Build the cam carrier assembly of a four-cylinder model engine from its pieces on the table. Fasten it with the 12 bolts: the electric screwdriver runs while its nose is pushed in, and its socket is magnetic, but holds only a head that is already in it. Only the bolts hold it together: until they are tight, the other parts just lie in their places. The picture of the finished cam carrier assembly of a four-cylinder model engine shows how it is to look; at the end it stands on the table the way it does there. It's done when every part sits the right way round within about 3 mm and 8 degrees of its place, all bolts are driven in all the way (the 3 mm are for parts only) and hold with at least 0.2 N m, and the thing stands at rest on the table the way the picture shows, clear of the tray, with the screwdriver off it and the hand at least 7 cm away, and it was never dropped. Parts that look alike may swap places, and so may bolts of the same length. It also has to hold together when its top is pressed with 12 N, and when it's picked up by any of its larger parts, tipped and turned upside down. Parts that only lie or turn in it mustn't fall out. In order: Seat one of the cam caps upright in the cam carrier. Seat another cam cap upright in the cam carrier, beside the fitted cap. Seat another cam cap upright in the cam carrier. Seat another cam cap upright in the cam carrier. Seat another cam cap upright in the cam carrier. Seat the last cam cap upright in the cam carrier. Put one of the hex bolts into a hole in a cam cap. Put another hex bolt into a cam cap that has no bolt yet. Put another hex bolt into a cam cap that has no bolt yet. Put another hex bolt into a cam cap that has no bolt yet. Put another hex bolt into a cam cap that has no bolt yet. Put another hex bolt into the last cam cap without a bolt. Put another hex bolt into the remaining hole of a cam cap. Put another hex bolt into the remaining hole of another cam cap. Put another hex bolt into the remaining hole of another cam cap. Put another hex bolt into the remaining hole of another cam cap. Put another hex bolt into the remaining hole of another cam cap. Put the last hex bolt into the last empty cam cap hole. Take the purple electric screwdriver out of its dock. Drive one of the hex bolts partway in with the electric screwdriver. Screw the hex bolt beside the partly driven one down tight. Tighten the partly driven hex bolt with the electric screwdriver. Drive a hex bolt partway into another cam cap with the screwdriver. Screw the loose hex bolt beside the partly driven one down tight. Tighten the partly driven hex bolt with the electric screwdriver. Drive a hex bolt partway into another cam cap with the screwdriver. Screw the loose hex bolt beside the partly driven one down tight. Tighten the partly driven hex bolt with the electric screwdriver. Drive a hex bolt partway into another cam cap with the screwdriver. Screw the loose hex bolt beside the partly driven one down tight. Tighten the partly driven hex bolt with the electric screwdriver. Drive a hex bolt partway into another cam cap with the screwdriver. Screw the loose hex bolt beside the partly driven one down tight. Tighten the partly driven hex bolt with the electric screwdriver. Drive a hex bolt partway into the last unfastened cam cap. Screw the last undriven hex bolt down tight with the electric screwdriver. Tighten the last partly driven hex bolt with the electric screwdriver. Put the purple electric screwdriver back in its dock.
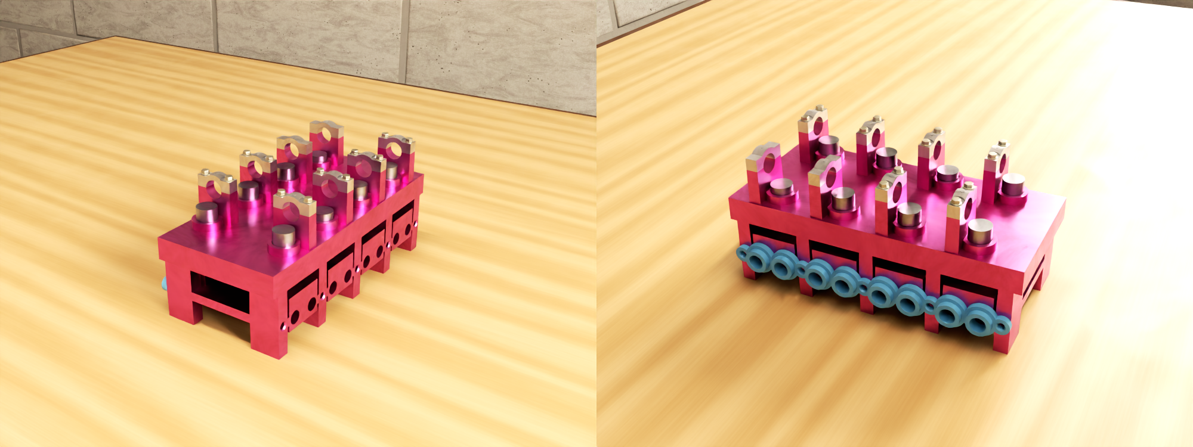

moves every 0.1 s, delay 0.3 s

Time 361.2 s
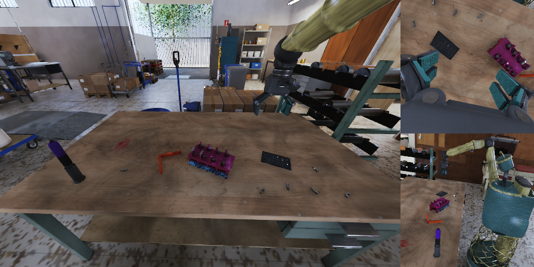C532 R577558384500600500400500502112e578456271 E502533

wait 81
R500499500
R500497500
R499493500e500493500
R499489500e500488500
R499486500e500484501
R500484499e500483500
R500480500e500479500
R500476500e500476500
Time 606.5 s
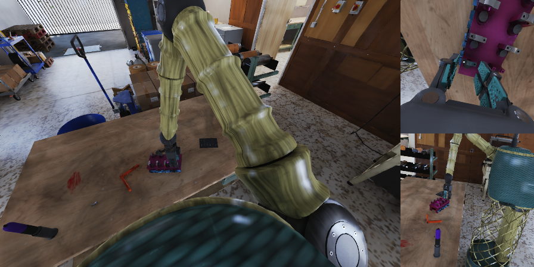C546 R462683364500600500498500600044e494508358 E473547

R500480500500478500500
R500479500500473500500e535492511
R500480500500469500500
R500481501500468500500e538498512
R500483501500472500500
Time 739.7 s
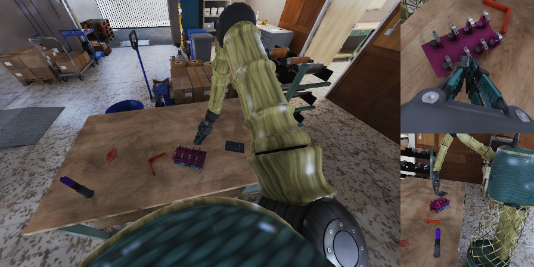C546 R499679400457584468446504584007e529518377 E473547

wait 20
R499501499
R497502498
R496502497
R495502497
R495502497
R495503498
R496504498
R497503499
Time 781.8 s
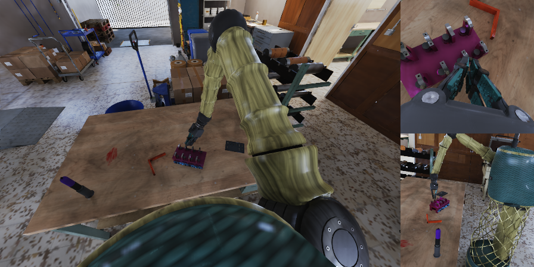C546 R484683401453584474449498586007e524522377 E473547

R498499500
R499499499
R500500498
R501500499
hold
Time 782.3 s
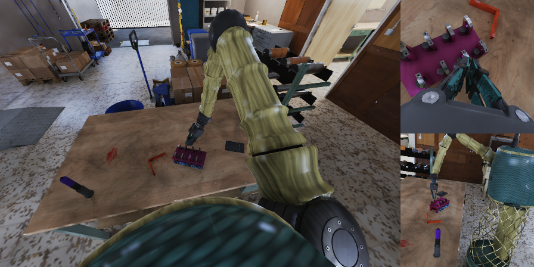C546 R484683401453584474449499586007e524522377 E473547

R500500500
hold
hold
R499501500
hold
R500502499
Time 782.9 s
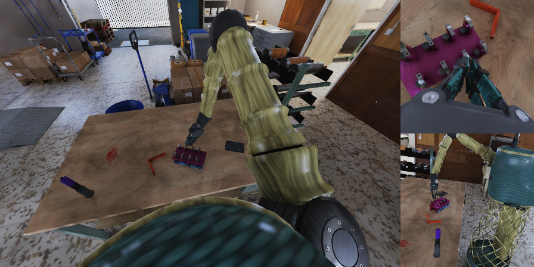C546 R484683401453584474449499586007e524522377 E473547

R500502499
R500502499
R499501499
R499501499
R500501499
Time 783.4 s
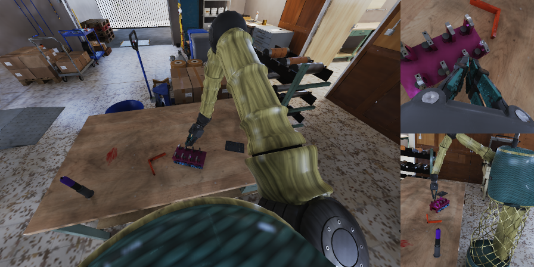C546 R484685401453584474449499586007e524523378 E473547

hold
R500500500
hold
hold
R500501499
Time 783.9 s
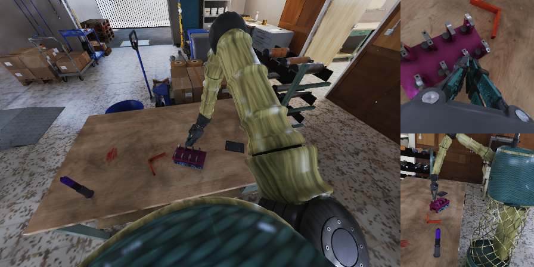C546 R484685400453584474449499586007e524523378 E473547

hold
R500501500
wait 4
R500501500500500499500
hold
hold
hold
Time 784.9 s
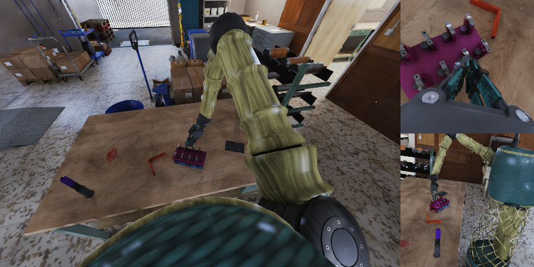C546 R484685401453584474449499586007e524523378 E473547

hold
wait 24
R501501500
hold
hold
R500501500
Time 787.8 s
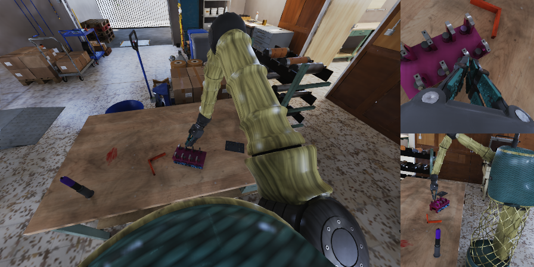C546 R484685401453584473449499586007e524523378 E473547

R500501501
hold
hold
hold
R499500500
hold
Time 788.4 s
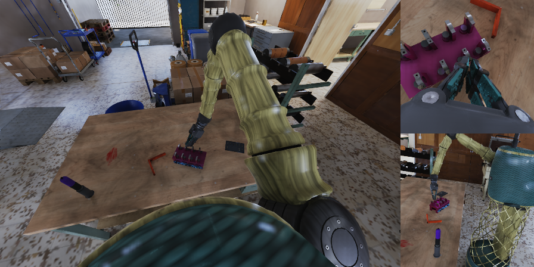C546 R484686401453584473449499586007e524524378 E473547

R499501500
hold
hold
hold
hold
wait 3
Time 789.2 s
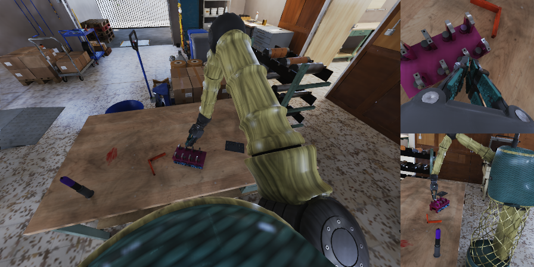C546 R484686401453584473449499586007e524524378 E473547

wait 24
R499501500500500500505
hold
hold
hold
R500499499
hold
hold
hold
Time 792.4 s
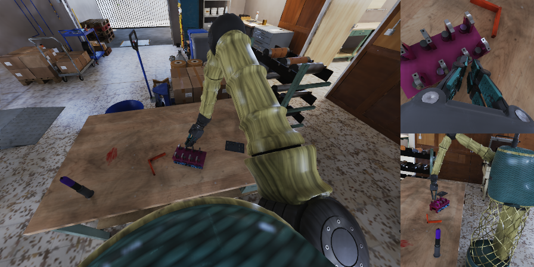C546 R484686401453584473449499586012e524524378 E473547

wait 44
R500498499
R500496500
R500492500
R500487500
R504482501501499498500
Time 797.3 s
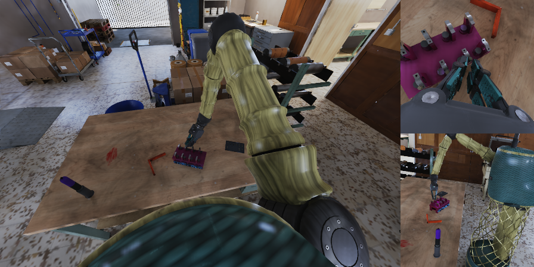C546 R484685401453584473449499586012e524523378 E473547

R510480503503497496500
R519480506505495493500
R528482510507494489500
R537484513510492485500e469478478
R544487513512490483500
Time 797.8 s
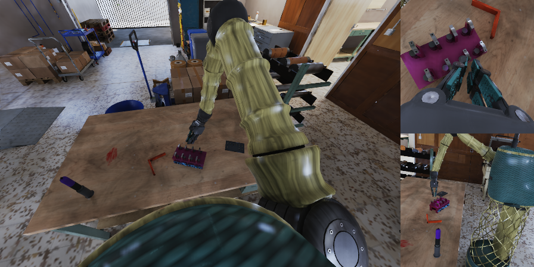C546 R490675403461589476445498583012e521514373 E473547

R547491513514488482500
R547495512515488482500
R546502512516489482500
R544508512517489483500
R543515511518489484500
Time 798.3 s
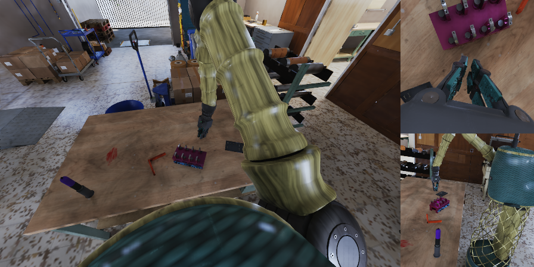C546 R511670409489599492431498572012e508505363 E473547

R544522510518488484500
R544526510519488485500
R543527511520489486500
R543526509521489487500
R543526508521489488500
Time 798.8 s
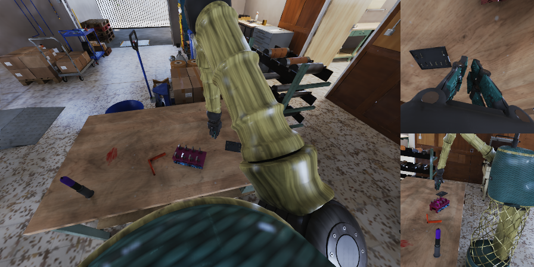C546 R535679416516596525417499556012e511509367 E473547

R540526507521490489500
R537527506520490491500
R531525504517491493500
R525521503513493495500
R517516501509496497500
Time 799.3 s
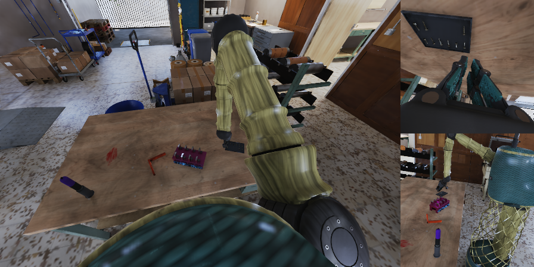C546 R557693420526575561408500539012e529530381 E473547

R509510499505498498500
R503505499503499499500
hold
R500501499
hold
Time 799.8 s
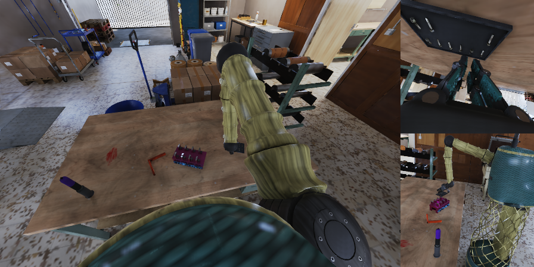C546 R565700421525564573405500532012e533544386 E473547

hold
hold
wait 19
R500502500
R500504499500499500500
R500505499
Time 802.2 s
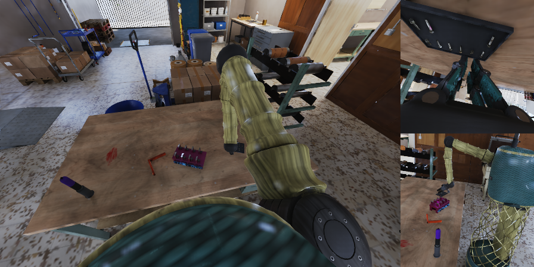C546 R565701421525564573405500532012e533545386 E473547

R499505499
R499504499
R500503499500499500500
R500502500
R500502500
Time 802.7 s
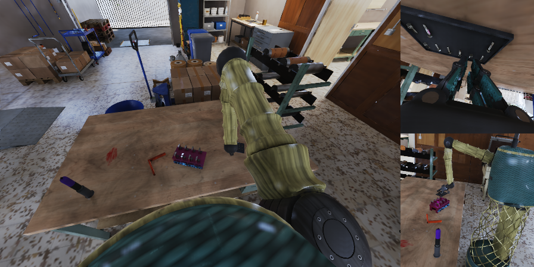C546 R565703421524564573405500531012e533547387 E473547

hold
R500501499
hold
hold
R500500500
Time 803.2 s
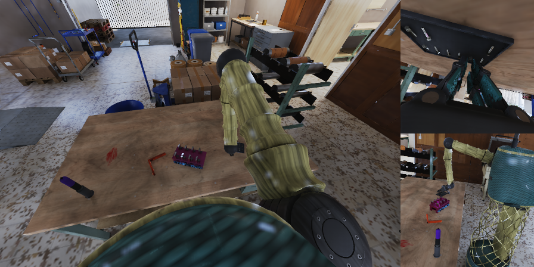C546 R565704421523564573405500530012e533548387 E473547

R500501500
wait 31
R499500499500500500495
hold
hold
R500499500
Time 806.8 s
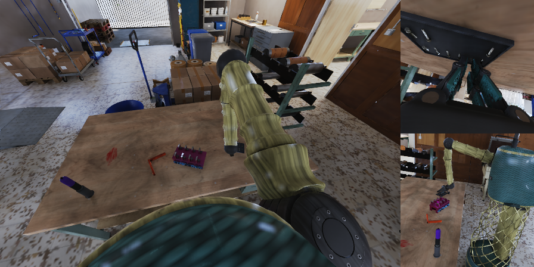C546 R565705421523564573405500530012e533549387 E473547

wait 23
R500499500
R500496500
R498493499499501500500
R494489499497502501500
R487485498495503502500
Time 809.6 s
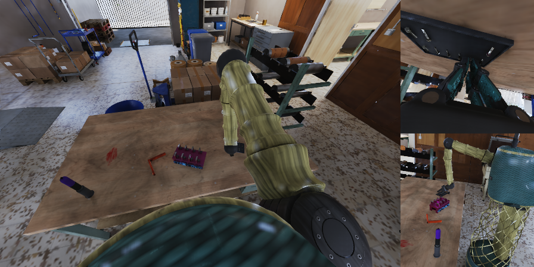C546 R565704421523564573405500530007e533548387 E473547

R478482498491504503500
R469483497487506504500
R460484496484509506500
R454485495481511508500
R452485494480511509500
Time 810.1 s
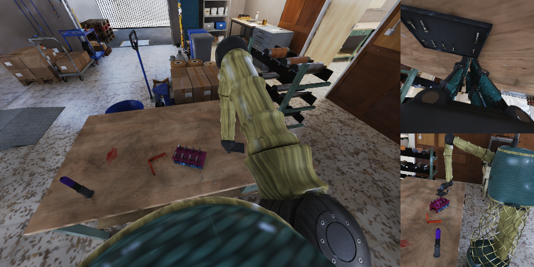C546 R556697420525574563407500537007e529534383 E473547

R451485493480511510500
R451485493480511511500
R451486493481511512500
R452486493482511513500
R453487492482511514500
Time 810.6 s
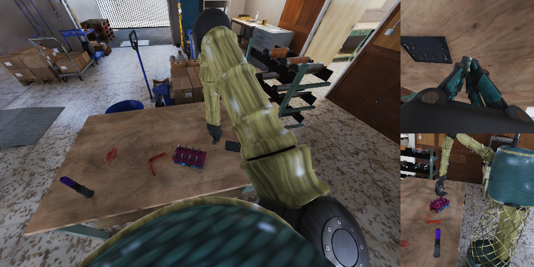C546 R531689417519594529416501554007e506519370 E473547

R454489492482511514500
R454490492483511515500
R453490491484511516500
R454489490484511516500
R456490490485510517500
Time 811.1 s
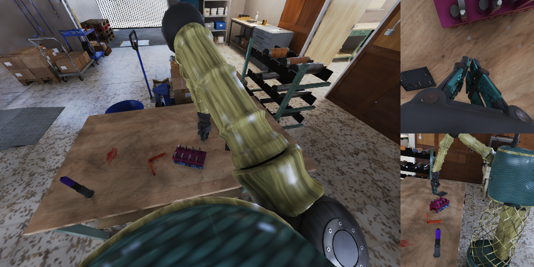C546 R506682412497600496428501570007e492517363 E473547

R458491491486510517500
R461495492488509516500
R466498493490508514500
R475501494493506511500
R484503496496504507500
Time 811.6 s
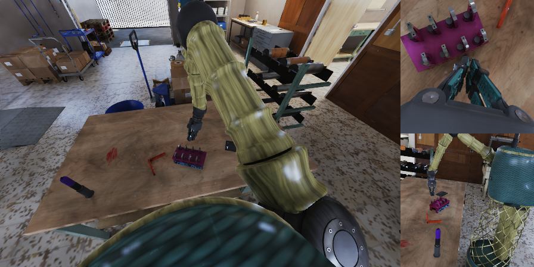C546 R483678407467591475442502581007e503518368 E473547

R492505498498502504500
R496505499499501502500
hold
hold
hold
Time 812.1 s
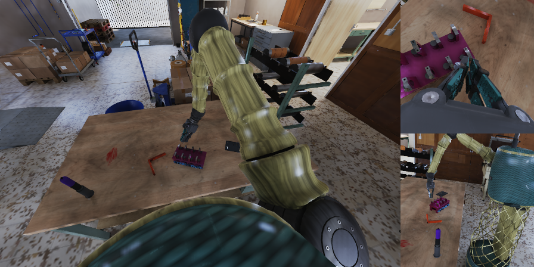C546 R475679406455584470447502585007e510521373 E473547

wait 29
R499500499
R497501498e495501499
R495503497
R494503497
R495503497
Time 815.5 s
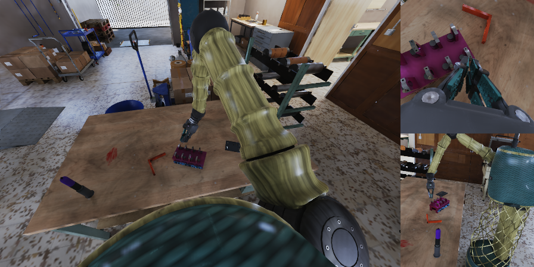C546 R475680405455584471447501585007e509522373 E473547

R496503498
R496504498
R497503498
R498502498
R499501499
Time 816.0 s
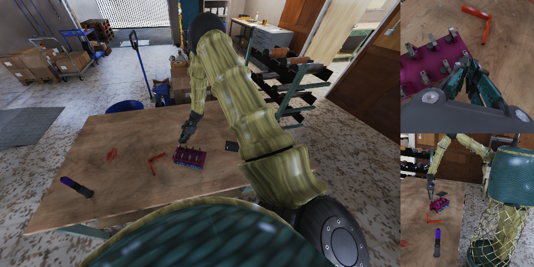C546 R472682404455584470447501585007e507523373 E473547

R500501500
R500501501
R500501500
hold
R500500500
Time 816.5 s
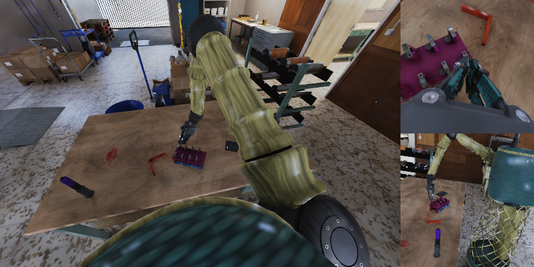C546 R472683404455584470447501585007e507524373 E473547

R500501500
hold
hold
hold
R500500500
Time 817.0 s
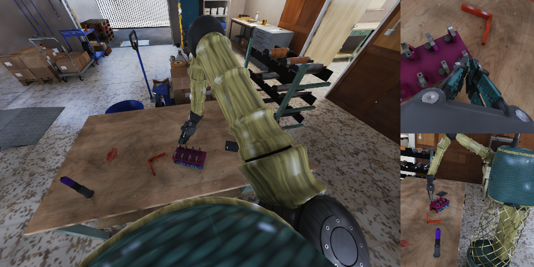C546 R472683404455584470447501585007e508525373 E473547

R500501500
hold
R500501500
R500501500
R499502500
R499502500
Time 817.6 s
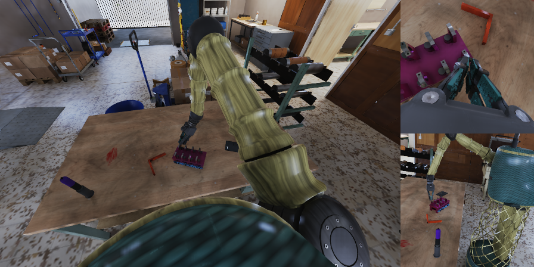C546 R472684404455584470447501585007e508525374 E473547

R500502501
hold
R500501500
R500502499
hold
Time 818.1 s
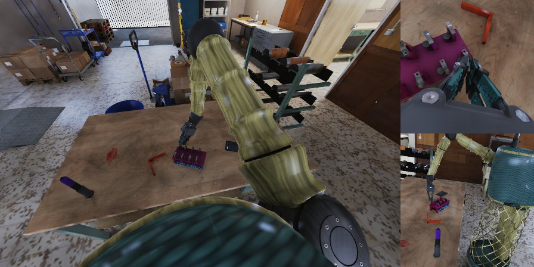C546 R472685404455584470447501585007e508526374 E473547

hold
hold
hold
hold
hold
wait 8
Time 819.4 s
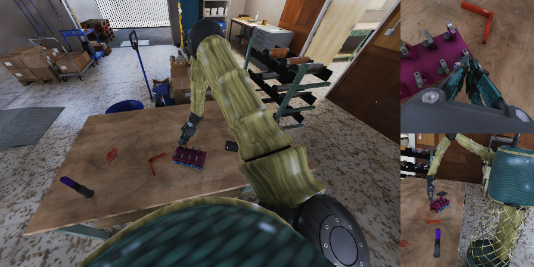C546 R472685404455584470447501585007e508526374 E473547

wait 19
R500500499
R501501498
hold
hold
R500501500
hold
hold
R499500501
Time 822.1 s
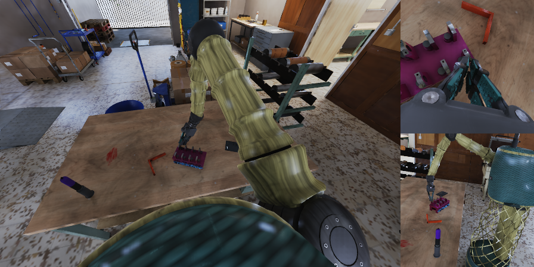C546 R472685404455584470447501585007e508526374 E473547

hold
R500500501
R500500500
hold
R500500499
